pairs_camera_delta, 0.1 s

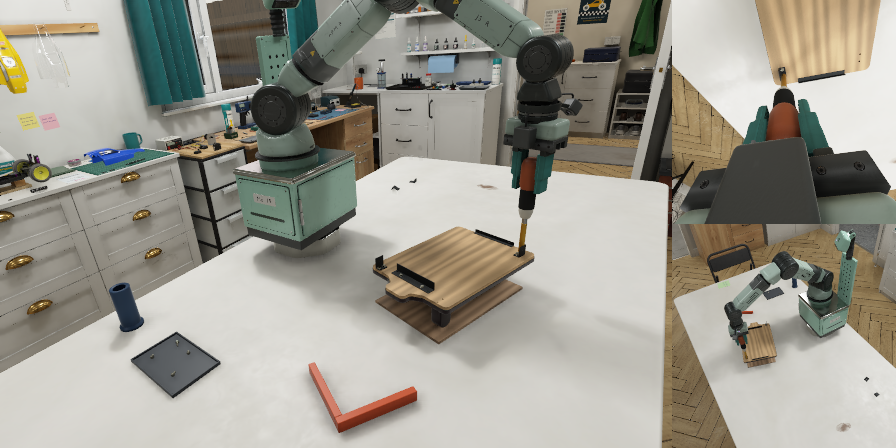R 369 -77 778, 8 91 42, -59 -30 75, 34. Camera 517, -8 -91 -41

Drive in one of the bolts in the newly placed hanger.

position x=+1 y=+6 z=+3 rotation rx=-0.1 ry=+0.0 rz=-0.1 grip=-10
